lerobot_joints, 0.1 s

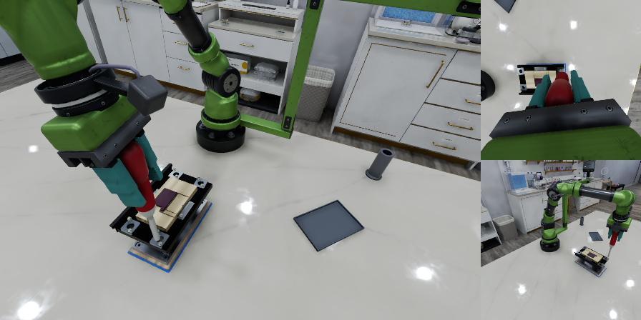R joints 25 31 48 75 -38 97 70, 452 100 253, -4 24 -97, 99 17 0, 38. Camera 607 294 500, -70 -25 -67, -38 92 6
{"j1.pos": 25.3, "j2.pos": 31.1, "j3.pos": 48.5, "j4.pos": 74.9, "j5.pos": -38.3, "j6.pos": 97.3, "j7.pos": 70.0, "grip.pos": 41}

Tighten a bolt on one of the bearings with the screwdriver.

{"j1.pos": 25.2, "j2.pos": 31.3, "j3.pos": 48.4, "j4.pos": 75.7, "j5.pos": -37.9, "j6.pos": 96.1, "j7.pos": 70.7, "grip.pos": 0}
